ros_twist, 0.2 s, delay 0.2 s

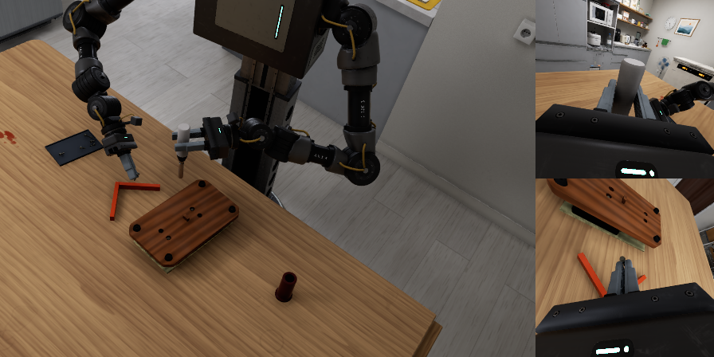R 472 -150 92, 40 73 -55, 77 5 63, 3. L 470 -12 304, 66 -75 -4, -75 -66 0, 30. Base. Camera 1307 457 1250, -66 -17 -73, -42 89 17

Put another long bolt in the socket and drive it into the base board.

right_twist: {linear: {x: 0.018, y: 0.171, z: 0.055}, angular: {x: 0.76, y: 0.74, z: -0.69}}
right_gripper: {position: 0.000}
left_twist: {linear: {x: 0.000, y: 0.000, z: 0.000}, angular: {x: 0.00, y: 0.00, z: 0.00}}
left_gripper: {position: 0.000}
cmd_vel: {linear: {x: 0.000, y: 0.000}, angular: {z: 0.00}}
